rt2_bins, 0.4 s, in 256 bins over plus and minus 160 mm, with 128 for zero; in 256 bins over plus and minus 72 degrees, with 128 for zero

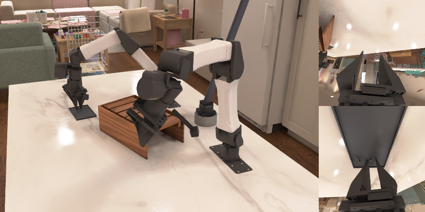R 507 -343 776, 9 -22 -97, 94 35 1, 20. L 415 396 957, 46 -38 -80, 65 76 0, 45. Camera 699 1231 1443, -33 -86 -40, -93 36 0

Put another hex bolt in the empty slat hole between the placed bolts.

0 126 128 129 128 129 128 200 128 128 128 128 128 128 101
